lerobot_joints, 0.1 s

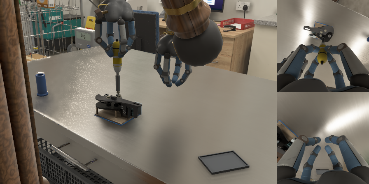R joints 52 29 -62 87 26 -101 121, 665 -345 107, -1 0 -100, -34 -94 0, 28, tips 0 -24 179, 23 0 179, 0 23 179, -24 0 179. L joints 6 49 -72 91 48 -102 14, 587 -150 231, 0 -3 -100, -52 85 -2, 24, tips 0 21 178, 22 -6 177, -5 -22 178, -20 5 177. Torso joints 512. Base. Camera -404 -375 488, 92 14 -37, 15 -99 1
{"right_j1.pos": 52.3, "right_j2.pos": 29.4, "right_j3.pos": -61.5, "right_j4.pos": 87.5, "right_j5.pos": 26.2, "right_j6.pos": -101.3, "right_j7.pos": 120.9, "right_grip.pos": 14, "right_thumb_x.pos": 0.0, "right_thumb_y.pos": -23.7, "right_thumb_z.pos": 179.2, "right_index_x.pos": 23.1, "right_index_y.pos": -0.3, "right_index_z.pos": 178.8, "right_middle_x.pos": 0.1, "right_middle_y.pos": 23.5, "right_middle_z.pos": 178.5, "right_ring_x.pos": -23.9, "right_ring_y.pos": -0.2, "right_ring_z.pos": 178.6, "left_j1.pos": 6.2, "left_j2.pos": 48.9, "left_j3.pos": -72.3, "left_j4.pos": 90.5, "left_j5.pos": 47.9, "left_j6.pos": -102.0, "left_j7.pos": 13.9, "left_grip.pos": 12, "left_thumb_x.pos": 0.0, "left_thumb_y.pos": 21.1, "left_thumb_z.pos": 177.8, "left_index_x.pos": 22.1, "left_index_y.pos": -6.4, "left_index_z.pos": 177.4, "left_middle_x.pos": -5.4, "left_middle_y.pos": -22.1, "left_middle_z.pos": 177.5, "left_ring_x.pos": -20.4, "left_ring_y.pos": 5.2, "left_ring_z.pos": 177.1, "t1.pos": 511.7, "forward.pos": 0.0, "left.pos": 0.0, "turn_left.pos": 0.0}

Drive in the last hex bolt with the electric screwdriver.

{"right_j1.pos": 52.3, "right_j2.pos": 29.4, "right_j3.pos": -61.5, "right_j4.pos": 87.5, "right_j5.pos": 26.2, "right_j6.pos": -101.3, "right_j7.pos": 121.0, "right_grip.pos": 14, "right_thumb_x.pos": 0.0, "right_thumb_y.pos": -24.0, "right_thumb_z.pos": 178.9, "right_index_x.pos": 23.8, "right_index_y.pos": -0.2, "right_index_z.pos": 178.7, "right_middle_x.pos": 0.1, "right_middle_y.pos": 23.4, "right_middle_z.pos": 178.7, "right_ring_x.pos": -24.1, "right_ring_y.pos": -0.1, "right_ring_z.pos": 178.4, "left_j1.pos": 6.1, "left_j2.pos": 48.9, "left_j3.pos": -72.2, "left_j4.pos": 90.5, "left_j5.pos": 47.9, "left_j6.pos": -102.0, "left_j7.pos": 14.0, "left_grip.pos": 4, "left_thumb_x.pos": 0.0, "left_thumb_y.pos": -1.0, "left_thumb_z.pos": 164.4, "left_index_x.pos": -10.4, "left_index_y.pos": -0.1, "left_index_z.pos": 156.7, "left_middle_x.pos": 0.5, "left_middle_y.pos": 8.9, "left_middle_z.pos": 157.5, "left_ring_x.pos": 9.9, "left_ring_y.pos": -0.5, "left_ring_z.pos": 156.9, "t1.pos": 511.7, "forward.pos": 0.0, "left.pos": -0.1, "turn_left.pos": 0.0}
